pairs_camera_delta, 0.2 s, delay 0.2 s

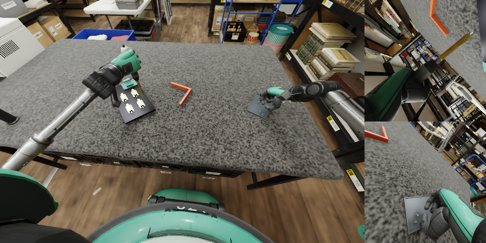R 397 -73 610, -2 57 82, -22 -81 55, 2, tips 18 35 106, 18 59 108, 6 44 74, -10 40 66, -22 39 59. L -227 -266 517, -41 -73 55, -91 29 -30, 0, tips 34 -64 103, 21 -39 66, 6 -38 66, -9 -34 62, -22 -32 59. Base. Camera 509, -1 -55 -83

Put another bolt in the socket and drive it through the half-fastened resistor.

R: position x=+4 y=+2 z=+2 rotation rx=+0.8 ry=+1.7 rz=-1.0 thumb thumb_x=+0 thumb_y=+0 thumb_z=+0 index index_x=+0 index_y=+0 index_z=+0 middle middle_x=+0 middle_y=+0 middle_z=+0 ring ring_x=+0 ring_y=+0 ring_z=+0 little little_x=+0 little_y=+0 little_z=+0 | L: position x=-22 y=+12 z=+25 rotation rx=-0.5 ry=-0.2 rz=-0.5 thumb thumb_x=-1 thumb_y=-1 thumb_z=-1 index index_x=+0 index_y=-8 index_z=-8 middle middle_x=+0 middle_y=-7 middle_z=-7 ring ring_x=-1 ring_y=-7 ring_z=-8 little little_x=+0 little_y=-7 little_z=-10 | base forward=+0 left=+0 turn_left=+0.0
